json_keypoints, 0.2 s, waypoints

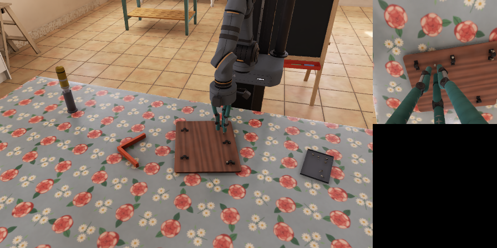R 472 -5 49, -2 4 -100, 62 78 2, 18. Base. Camera 1396 147 766, -76 -25 -60, -31 95 -1
{"arm": {"points": [475.2, -9.9, 168.7, 460.4, -20.2, 48.5, 484.2, 10.0, 49.2]}, "base": [0.0, 0.0, 0.000]}

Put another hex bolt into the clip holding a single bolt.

{"arm": {"points": [474.1, -14.3, 168.6, 458.4, -21.4, 48.3, 484.1, 7.3, 49.4]}, "base": [0.0, -0.1, 0.000]}
